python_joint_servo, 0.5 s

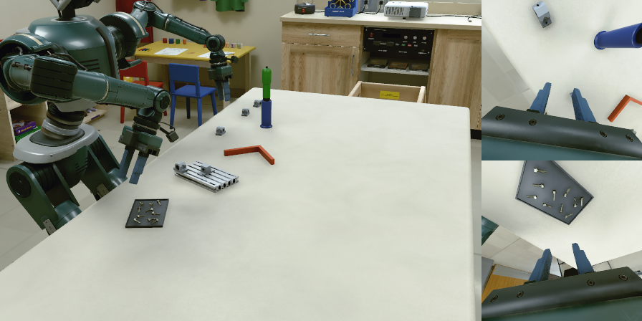R joints 102 38 -117 119 -86 97 10, 336 -231 123, -18 -46 -87, 93 -37 0, 40. L joints 68 114 -87 110 98 -61 -133, 269 545 110, 17 -7 -98, 79 -59 18, 41. Torso joints 357. Base. Camera 1052 -1245 682, -34 85 -39, 93 37 -1
right.servo_j([1.779, 0.660, -2.046, 2.074, -1.495, 1.695, 0.174])
right.gripper.move(0.040)
left.servo_j([1.183, 1.987, -1.522, 1.924, 1.703, -1.061, -2.313])
left.gripper.move(0.041)
torso.move(0.357)
base.move(0.000, 0.000, 0.000)

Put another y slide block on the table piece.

right.servo_j([1.791, 0.714, -2.062, 2.093, -1.519, 1.703, 0.140])
left.servo_j([1.174, 2.013, -1.593, 1.786, 1.769, -0.953, -2.139])
